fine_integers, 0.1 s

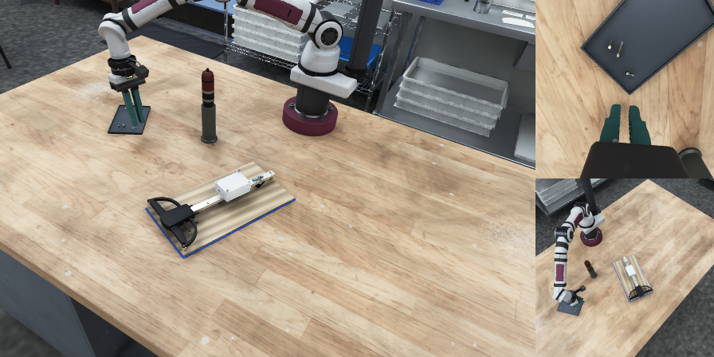R 367 -362 815, 3 16 -99, -96 27 2, 10. Camera 1030 378 1448, -68 -33 -66, -50 86 8
36660,-36233,81544,-18244,24053,1689,1008

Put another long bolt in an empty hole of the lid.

36390,-40306,80563,-18758,25187,28,1008
